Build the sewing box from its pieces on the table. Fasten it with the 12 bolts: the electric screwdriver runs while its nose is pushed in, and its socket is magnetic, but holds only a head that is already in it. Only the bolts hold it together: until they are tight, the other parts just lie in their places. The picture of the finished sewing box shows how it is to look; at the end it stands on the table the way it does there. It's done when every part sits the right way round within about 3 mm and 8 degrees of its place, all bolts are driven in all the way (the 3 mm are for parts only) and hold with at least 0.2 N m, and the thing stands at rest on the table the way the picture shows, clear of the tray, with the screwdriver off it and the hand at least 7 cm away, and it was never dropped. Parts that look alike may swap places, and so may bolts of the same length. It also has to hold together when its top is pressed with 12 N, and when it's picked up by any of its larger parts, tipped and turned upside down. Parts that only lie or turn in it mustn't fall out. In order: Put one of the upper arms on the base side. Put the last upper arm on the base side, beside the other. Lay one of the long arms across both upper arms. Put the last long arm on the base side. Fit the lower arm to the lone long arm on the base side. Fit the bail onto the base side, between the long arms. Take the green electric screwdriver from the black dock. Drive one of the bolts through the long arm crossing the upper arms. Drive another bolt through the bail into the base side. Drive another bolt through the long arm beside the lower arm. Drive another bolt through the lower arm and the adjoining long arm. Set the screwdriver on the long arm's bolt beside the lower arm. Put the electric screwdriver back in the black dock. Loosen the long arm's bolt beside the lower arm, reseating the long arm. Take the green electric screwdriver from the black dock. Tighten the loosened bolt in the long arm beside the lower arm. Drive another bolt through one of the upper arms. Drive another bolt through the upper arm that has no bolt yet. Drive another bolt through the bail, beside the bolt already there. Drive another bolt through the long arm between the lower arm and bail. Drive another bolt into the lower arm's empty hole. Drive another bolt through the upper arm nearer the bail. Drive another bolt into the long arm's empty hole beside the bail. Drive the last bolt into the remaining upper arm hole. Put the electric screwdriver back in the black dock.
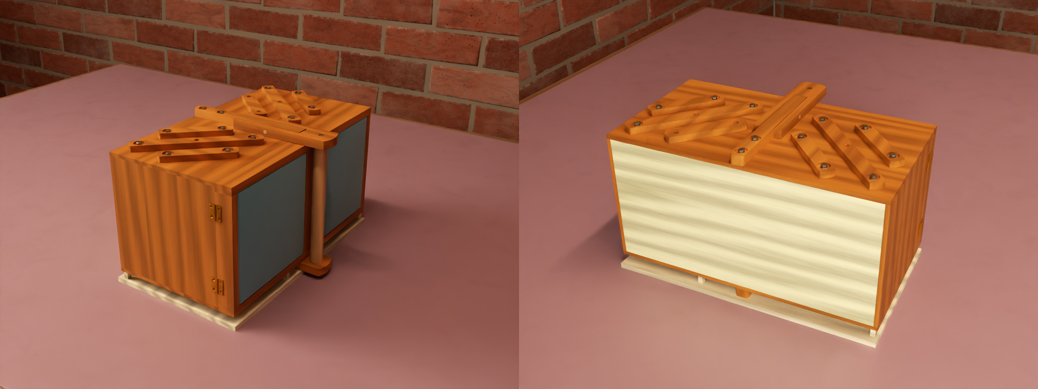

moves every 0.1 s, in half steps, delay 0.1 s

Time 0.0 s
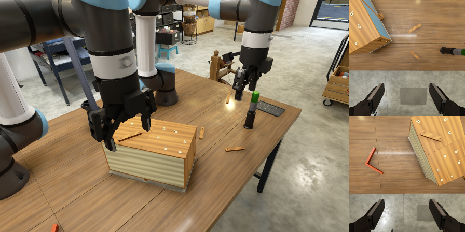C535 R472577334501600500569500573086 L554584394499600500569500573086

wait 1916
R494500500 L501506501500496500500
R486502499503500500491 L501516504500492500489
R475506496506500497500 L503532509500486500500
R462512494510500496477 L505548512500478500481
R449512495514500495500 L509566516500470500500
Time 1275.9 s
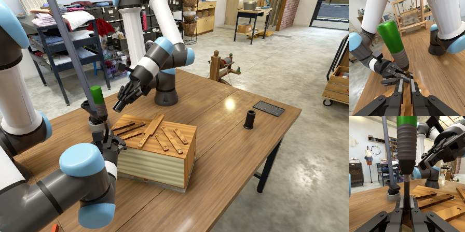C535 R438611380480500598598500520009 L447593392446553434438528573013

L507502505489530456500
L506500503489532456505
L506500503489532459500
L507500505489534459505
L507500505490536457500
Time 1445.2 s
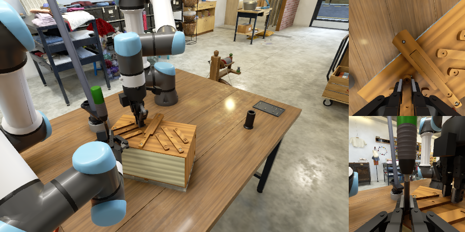C535 R438611380472500596596500528009 L463613397500600500554500416015

hold
hold
hold
hold
hold
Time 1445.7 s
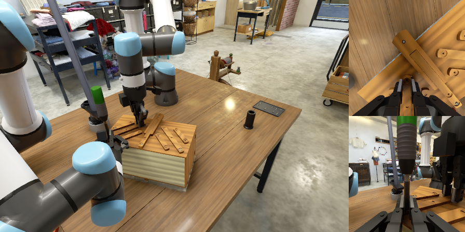C535 R438611380472500596596500528009 L463613397500600500554500416015

hold
hold
hold
hold
hold
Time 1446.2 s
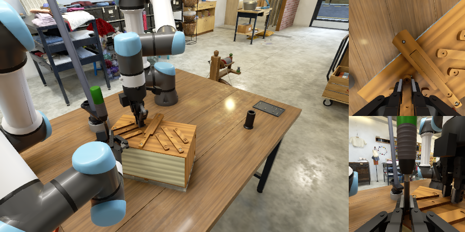C535 R438611380472500596596498528009 L463613397500600500554500416015

hold
hold
hold
hold
hold
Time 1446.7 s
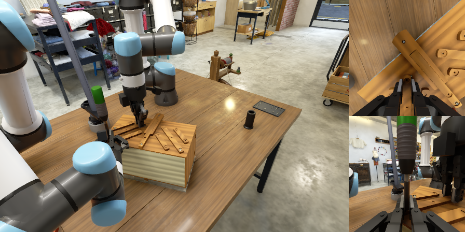C535 R438611380472500596596500528009 L463613397500600500554500416015

hold
hold
hold
hold
hold
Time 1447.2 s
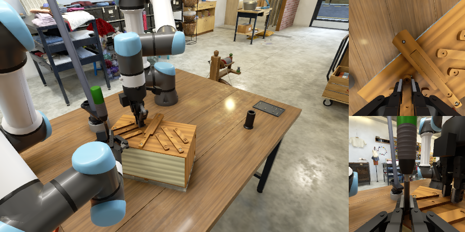C535 R438611380472500596596500528009 L463613397500600500554500416015

hold
hold
hold
hold
hold
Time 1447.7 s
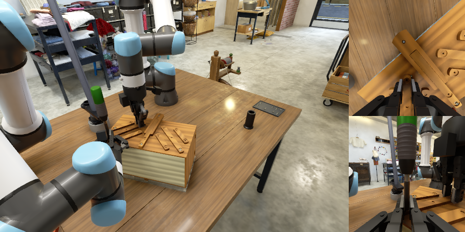C535 R438611380472500596596499528009 L463613397500600500554500416015

hold
hold
hold
hold
hold
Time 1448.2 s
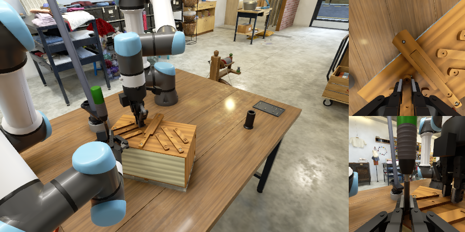C535 R438611380472500596596499528009 L463613397500600500554500416015

hold
hold
hold
hold
L501500499
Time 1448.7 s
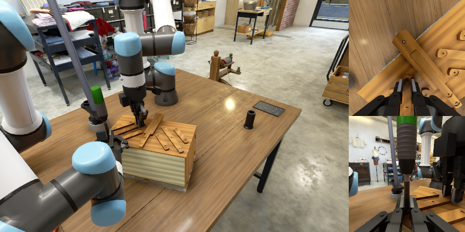C535 R438611380472500596596499528009 L463613397500600500554500416015

hold
hold
hold
hold
hold
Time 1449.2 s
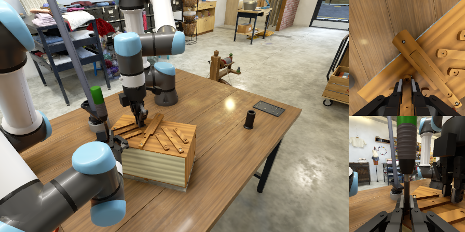C535 R438611380472500596596499528009 L463613397500600500554500416015

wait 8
L501500499500502500500
hold
hold
hold
hold
